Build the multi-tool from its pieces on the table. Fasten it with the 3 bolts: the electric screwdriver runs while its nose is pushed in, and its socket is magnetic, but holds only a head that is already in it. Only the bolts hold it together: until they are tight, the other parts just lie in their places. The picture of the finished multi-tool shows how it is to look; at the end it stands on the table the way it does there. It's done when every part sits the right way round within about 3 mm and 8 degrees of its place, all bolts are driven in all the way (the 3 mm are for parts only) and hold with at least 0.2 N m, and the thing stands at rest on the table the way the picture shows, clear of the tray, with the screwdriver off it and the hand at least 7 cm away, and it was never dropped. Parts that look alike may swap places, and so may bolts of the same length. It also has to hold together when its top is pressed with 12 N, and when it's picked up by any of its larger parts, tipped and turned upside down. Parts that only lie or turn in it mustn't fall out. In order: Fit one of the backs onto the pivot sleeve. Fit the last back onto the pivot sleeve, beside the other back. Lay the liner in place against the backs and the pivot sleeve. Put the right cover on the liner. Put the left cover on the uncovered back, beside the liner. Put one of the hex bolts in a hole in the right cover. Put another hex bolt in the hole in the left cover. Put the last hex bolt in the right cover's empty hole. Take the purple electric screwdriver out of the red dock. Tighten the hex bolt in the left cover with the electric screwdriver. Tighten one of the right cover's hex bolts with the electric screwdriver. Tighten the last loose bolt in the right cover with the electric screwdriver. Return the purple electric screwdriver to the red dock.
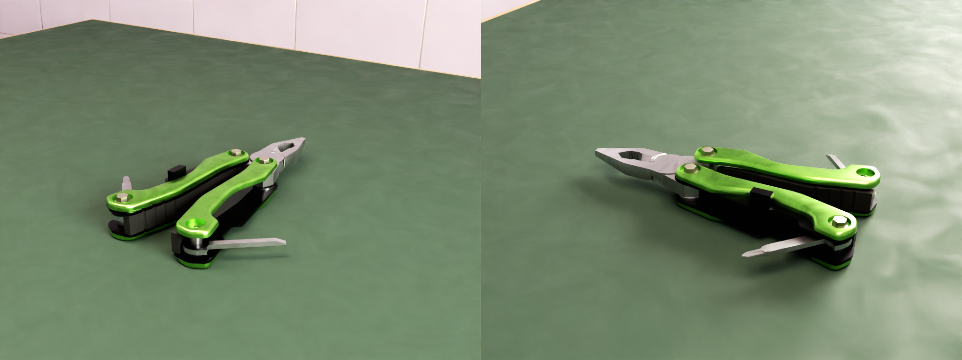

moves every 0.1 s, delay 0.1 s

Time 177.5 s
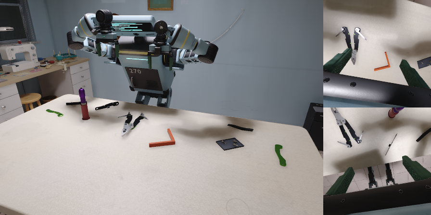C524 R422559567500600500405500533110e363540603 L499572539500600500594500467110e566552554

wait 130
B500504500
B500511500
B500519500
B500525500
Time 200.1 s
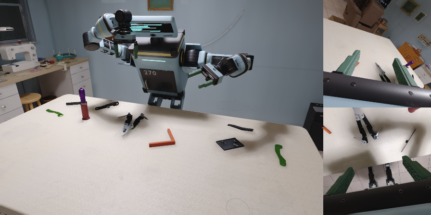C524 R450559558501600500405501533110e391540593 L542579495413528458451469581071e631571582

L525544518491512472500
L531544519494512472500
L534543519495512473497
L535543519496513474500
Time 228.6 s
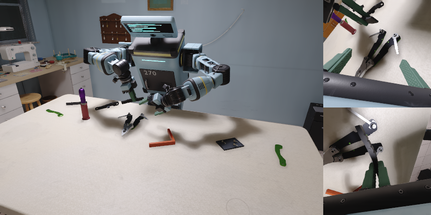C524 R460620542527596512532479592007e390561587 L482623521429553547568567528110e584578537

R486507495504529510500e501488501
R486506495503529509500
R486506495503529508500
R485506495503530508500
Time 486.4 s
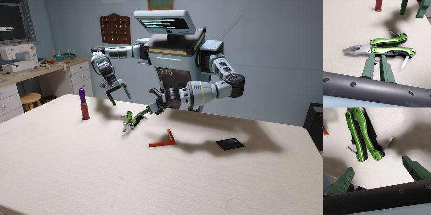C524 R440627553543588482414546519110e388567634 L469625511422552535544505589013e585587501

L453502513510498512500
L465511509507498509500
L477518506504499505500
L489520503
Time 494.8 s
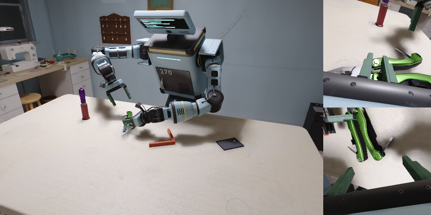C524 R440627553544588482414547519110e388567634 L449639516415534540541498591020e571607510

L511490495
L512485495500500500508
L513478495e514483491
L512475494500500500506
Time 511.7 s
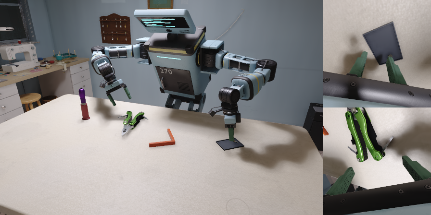C524 R440627553544588482414546519110e389566634 L586639470517598495531500595044e636568520

L501499500499494501500
L502498500498488501500
L502498500498480503500
L503497500497474504500
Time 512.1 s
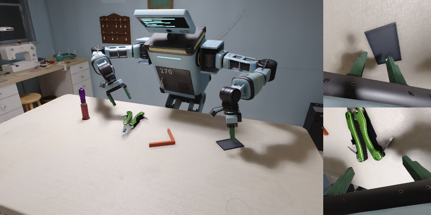C524 R440627553544588482414547519110e389566634 L587638470515599496513502599044e637568521

L504497500497471504500
L504497500497470503500
L504497500497470503500
L504496500497470504500
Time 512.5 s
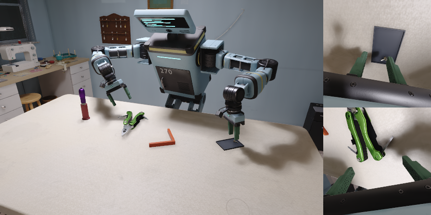C524 R440627553544588482414547519110e389566634 L589637470511599497469506595044e638568523

L504495500498469504500
L503496500498470503500
L503496500498470503500
L504497500499470503500
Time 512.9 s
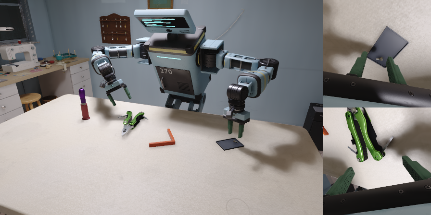C524 R440627553544588482414547519110e389566634 L590635470507600498430507571044e640567525

L504497500499469503500
L503497500499469503500
L503497499499470502500
L504498499500470502500
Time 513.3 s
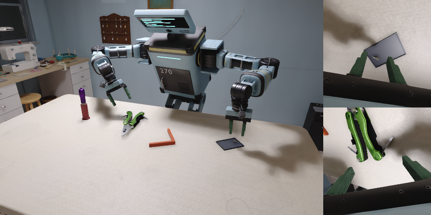C524 R440627553544588482414547519110e389566634 L592634470504600499405504532044e642567526

L503498500500470502500
L503498501500470502500
L503499501501470502500
L503499500501469503500
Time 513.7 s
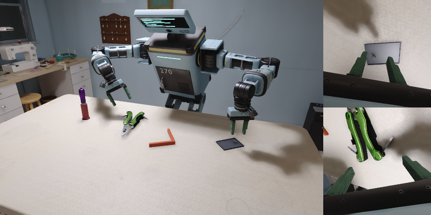C524 R440627553544588482414547519110e389566634 L593633470501600501401501487044e643567527

L502499499501469502500
L502499500501470502500
L502499500501470502500
L502499500502470502500
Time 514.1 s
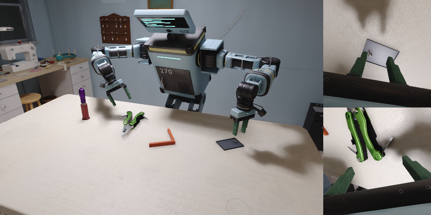C524 R440627553544588482414547519110e389566634 L594633470497600502417498444044e644566529

L502500500502470502500
L503502500502472501500
L506505500502477501500
L507509500502483501500
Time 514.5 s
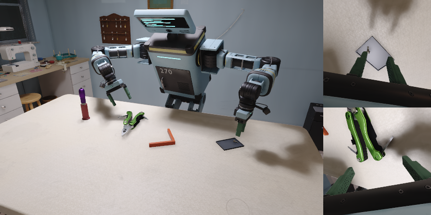C524 R440627553544588482414547519110e389566634 L596633470494600503446499416044e644566530

L506515500
L503516500500498500500
L501509500
hold
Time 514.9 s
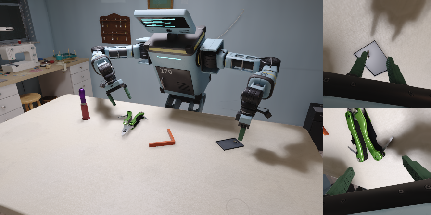C524 R440627553544588482414546519110e389566634 L598639470493600503453499412044e644567530

hold
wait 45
L500500500500501500500
L499499501500504500500
L499499501500510499500
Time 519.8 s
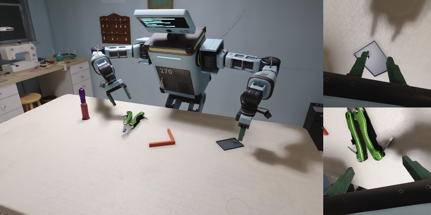C524 R440627553544588482414546519110e389566634 L598639470493600503451499413044e644567530

L498498502499518499500
L498497502498524499500
L498496503498528498500
L498496503498529498500
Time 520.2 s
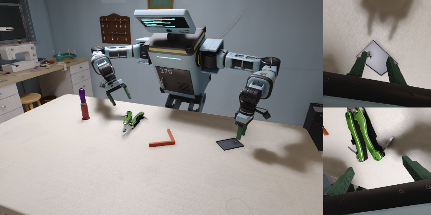C524 R440627553544588482414546519110e389566634 L597638471496600503428499430044e644567529

L498497503498530498500
L499497503499530498500
L498497503499530498500
L498497503499530498500
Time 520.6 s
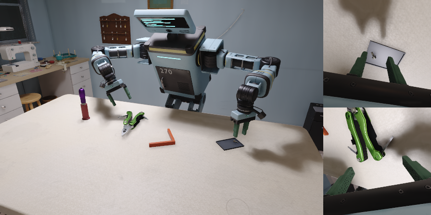C524 R440627553544588482414546519110e389566634 L596636472500600502405500469044e644567530

L498497503500530498500
L498497502500530498500
L498497502500530498500
L498497502500530497500
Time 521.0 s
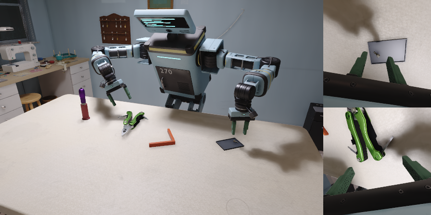C524 R440627553544588482414546519110e389566634 L595635473503600500401503514044e644567529

L498498502501529497500
L498499502501530497500
L498499502501530498500
L498498502502530497500
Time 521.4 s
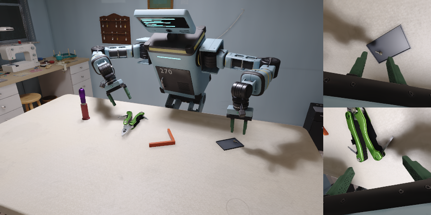C524 R440627553544588482414546519110e389566634 L594634474507600499417507555044e644567529

L499498502502530497500
L499499502502530497500
L499499502502529497500
L499499501502529497500
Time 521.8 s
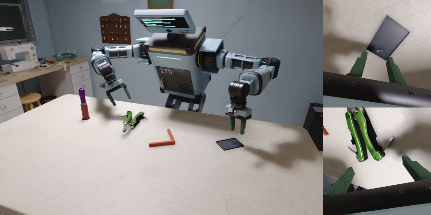C524 R440627553544588482414546519110e389566634 L594633475511599498450508586044e643567528

L500499501503530497500
L499499501504530497500
L499500502504529496500
L499501502503529496500
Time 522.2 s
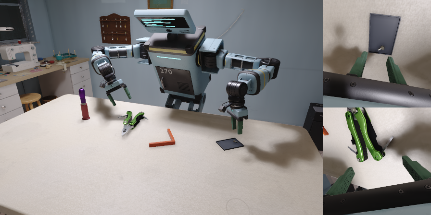C524 R440627553544588482414546519110e389566634 L593633475514599497493504600044e643568528

L497504504503524497500
L495507505503518498500
L496512504501510499500e498499497
L498515502
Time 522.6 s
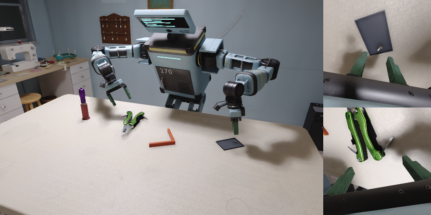C524 R440627553544588482414546519110e389566634 L592635477517598496525500597044e642568527

L499511500
hold
L500500500
hold
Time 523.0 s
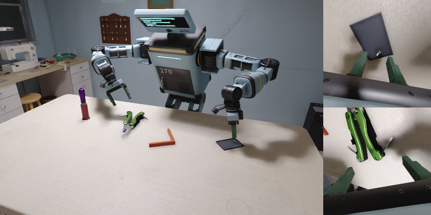C524 R440627553544588482414547519110e389566634 L592639477517598495526500597044e642568527

hold
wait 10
L500500500500500500494
L501503500501503500500
L501507501501506500486
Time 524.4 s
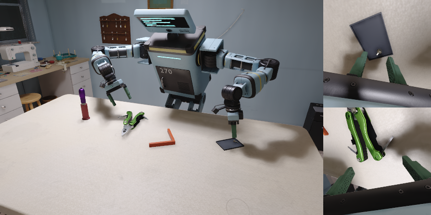C524 R440627553544588482414546519110e389566634 L592639477517598495526500596038e642568527

L502513502500510500500
L504517503500514500497
L504518503501512500500
L502514502501506500500
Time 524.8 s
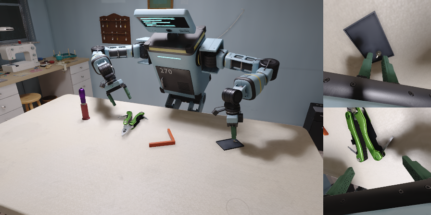C524 R440627553544588482414547519110e389566634 L593645478516598493542499591022e643569528

L500511501500503500500
L499509501
L500507501
L501503500500499500503
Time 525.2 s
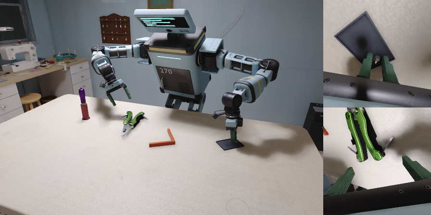C524 R440627553544588482414547519110e389566634 L593650479516599493546499589022e642570527

hold
L500500500500500500475
hold
hold
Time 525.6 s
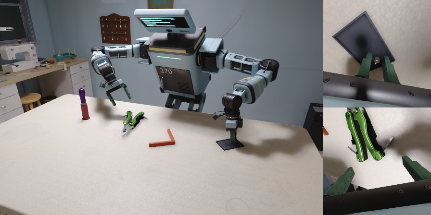C524 R440627553544588482414546519110e389566634 L593650479516599493545499589014e642570527

hold
hold
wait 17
L500494500
L500486500
